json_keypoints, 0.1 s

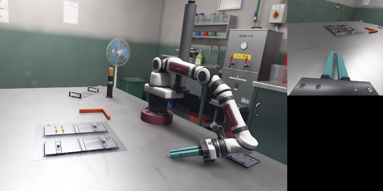R 194 354 15, 72 -62 -31, -65 -76 0, 10. Camera 711 862 376, -57 -79 -22, -82 56 10
{"arm": {"points": [107.7, 428.3, 51.5, 203.8, 365.0, 14.6, 184.2, 342.4, 14.6]}}

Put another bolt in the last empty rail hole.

{"arm": {"points": [111.5, 424.9, 48.7, 207.7, 361.7, 11.6, 188.1, 339.0, 11.6]}}
